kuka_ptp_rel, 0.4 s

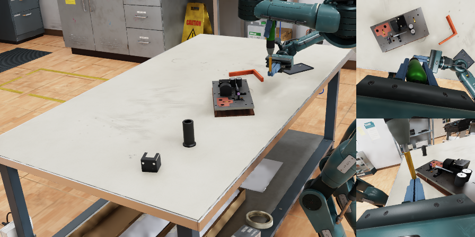R joints 39 49 -70 92 -32 46 -105, 409 -70 109, 0 98 -21, 100 0 0, 2. L joints 95 6 -84 99 -99 95 -91, 416 -59 283, 25 -1 -97, -5 -100 0, 34. Torso joints 411. Base. Camera -280 1661 776, 51 -75 -42, -84 -53 -7

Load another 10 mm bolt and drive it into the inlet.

R: GRIP(0.4)
L: PTP_REL {A1 -0.85, A2 2.85, A3 0.88, A4 1.76, A5 1.10, A6 -4.31, A7 -22.07}
L: GRIP(0.0)
